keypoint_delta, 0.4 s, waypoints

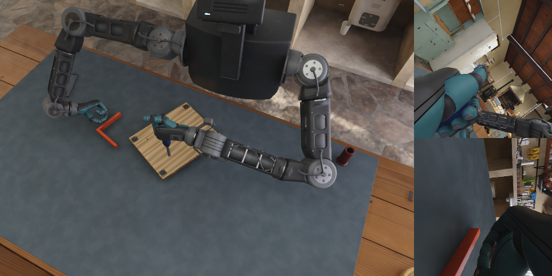R -441 1130 827, 67 68 -30, 47 -8 88, 0, tips 18 38 106, 19 51 108, 7 44 67, -10 41 60. L -172 825 642, -53 -6 85, 84 5 53, 0, tips 55 -100 78, 22 -33 65, 5 -33 68, -11 -30 65. Base. Camera 1172, 0 84 54, 100 0 0

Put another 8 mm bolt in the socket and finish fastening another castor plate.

R555506433527468499525467500t500502499i500497498m500500500r500500500 L500499499499502500499502500t500500500i500498497m500496496r500498497 B500500500
